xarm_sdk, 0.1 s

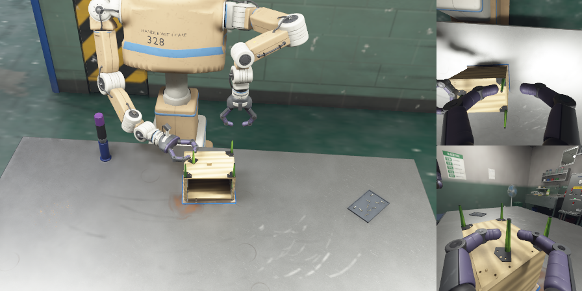R 460 119 182, 50 86 0, 86 -50 0, 24, tips 0 -21 130, 0 20 131. L 348 278 242, 0 -1 -100, -9 100 -1, 33, tips 0 25 130, 0 -25 130. Base. Camera 1788 249 1416, -75 -2 -66, -5 100 3
right.set_servo_cartesian([459.8, 119.2, 181.6, 164.4, -89.8, 75.3])
right.set_gripper_position(164)
right.move_thumb(0.0, -21.0, 130.0)
right.move_index(0.0, 20.0, 130.5)
left.set_servo_cartesian([348.2, 278.4, 242.4, -179.7, 0.0, -174.6])
left.set_gripper_position(224)
left.move_thumb(0.0, 25.0, 129.6)
left.move_index(0.0, -24.8, 130.2)
base.move(0.0, 0.0, 0.0)

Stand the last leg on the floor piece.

right.set_servo_cartesian([455.7, 113.5, 219.0, 119.6, -89.2, 120.5])
right.set_gripper_position(172)
right.move_thumb(0.0, -21.8, 130.0)
right.move_index(0.0, 20.0, 130.4)
left.set_servo_cartesian([355.2, 266.6, 259.9, -179.6, 0.0, -170.6])
left.set_gripper_position(154)
left.move_thumb(0.0, 20.0, 127.6)
left.move_index(0.0, -17.8, 127.2)
base.move(-0.1, 0.0, 0.0)
